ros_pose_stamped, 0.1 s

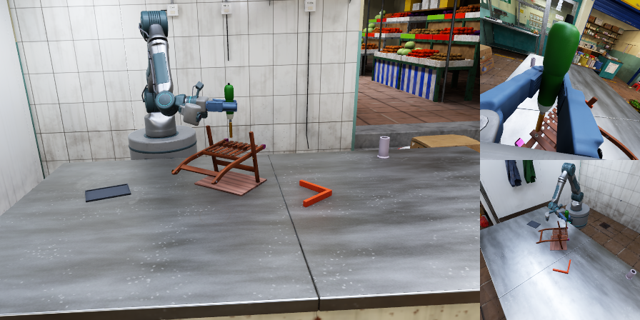R 525 357 266, 12 99 -6, 99 -12 -1, 25. Base. Camera 1924 324 534, -95 3 -32, 5 100 -3
pose: {position: {x: 0.5250, y: 0.3574, z: 0.2658}, orientation: {x: -0.547, y: -0.480, z: -0.512, w: 0.455}}
gripper: {position: 0.0252}
base: {forward: 0.0000, left: 0.0000, turn_left: 0.000}

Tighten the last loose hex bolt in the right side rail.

pose: {position: {x: 0.5247, y: 0.3541, z: 0.2601}, orientation: {x: -0.548, y: -0.480, z: -0.512, w: 0.456}}
gripper: {position: 0.0000}
